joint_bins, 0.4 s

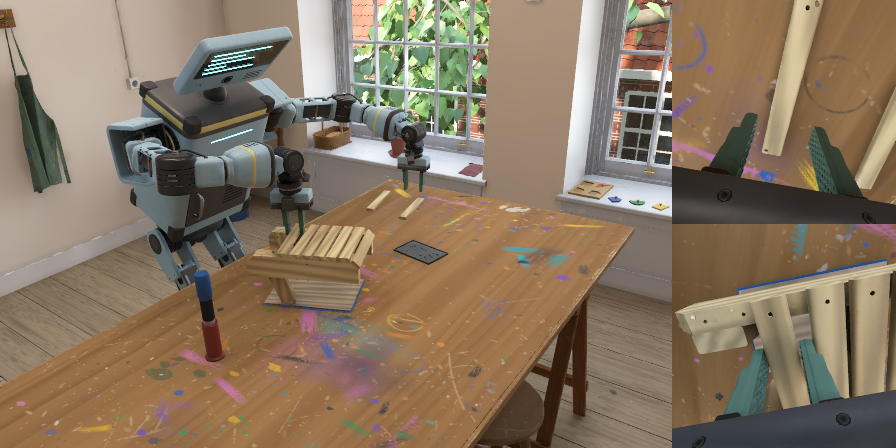R joints 120 25 -98 105 -88 82 -37, 463 -71 176, 2 1 -100, 89 45 2, 31. L joints 81 80 -68 81 -94 78 -78, 435 604 83, 0 0 -100, -98 -20 1, 50. Torso joints 423. Base. Camera 1550 -1178 868, -59 70 -40, 78 62 -6

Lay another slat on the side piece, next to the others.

130 142 127 160 92 110 158 71 128 128 128 127 128 128 128 115 128 128 128 128
